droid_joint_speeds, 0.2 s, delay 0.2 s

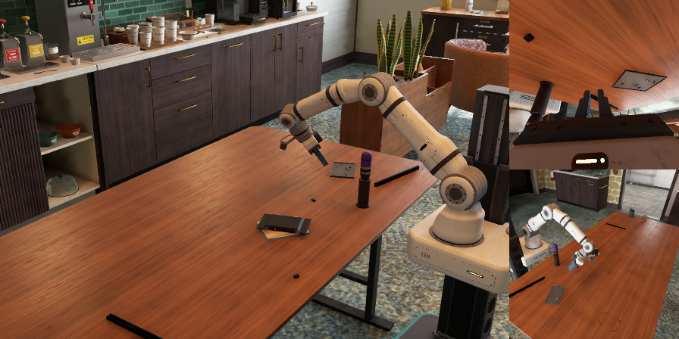R joints 88 46 75 -24 87 -40, -7 -559 105, -42 41 -81, -66 -75 -4, 13. Torso joints 380. Base. Camera 1684 613 930, -69 -62 -39, -67 74 0

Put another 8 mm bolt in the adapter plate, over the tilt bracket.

[0.32, 0.43, -0.68, 0.08, 0.14, -0.05, 0.88, 0.000, 0.000, 0.000, 0.00]
